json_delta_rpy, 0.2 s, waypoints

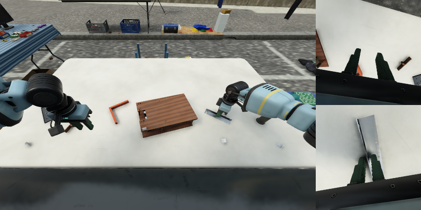R 554 -380 16, 0 0 -100, -84 54 0, 14. L 379 300 182, 0 0 -100, -1 100 0, 34. Base. Camera 160 0 604, 62 0 -78, 0 -100 0

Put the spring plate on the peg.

{"right": {"position": {"x": 0.1, "y": -0.1, "z": 0.4}, "grip": 0.00}}
